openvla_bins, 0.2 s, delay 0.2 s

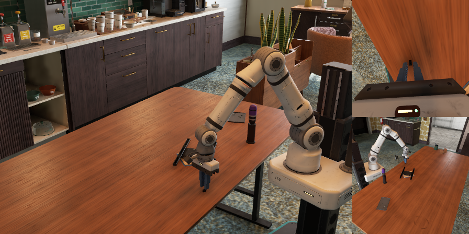R 117 277 1657, 0 92 38, -65 -29 70, 15. Base. Camera 930, 0 -92 -39

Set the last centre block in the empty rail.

128 129 128 128 126 127 35 128 128 128
